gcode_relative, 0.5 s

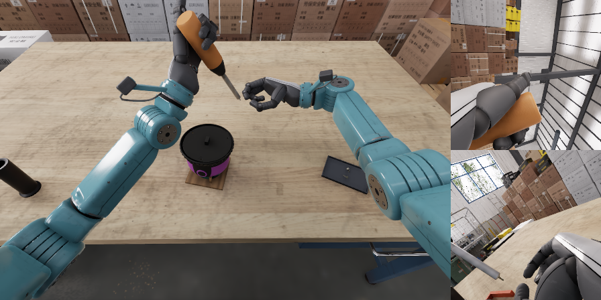R 644 -53 146, -45 87 -22, 89 46 0, 3, tips 17 34 107, 18 61 108, 6 43 74. L 590 10 367, 0 -69 72, -100 -6 -6, 0, tips 65 -96 78, 20 -29 82, 5 -28 70. Base. Head 0 50. Camera 187 0 500, 64 0 -77, 0 -100 0

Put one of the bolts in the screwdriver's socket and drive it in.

T1 G91 G1 X-15.1 Y4.3 Z-0.2 A-11.8 B-11.5 C4.1 S3.6
T2 G91 G1 X-44.8 Y-0.2 Z1.9 A12.3 B6.3 C2.5 S0.0
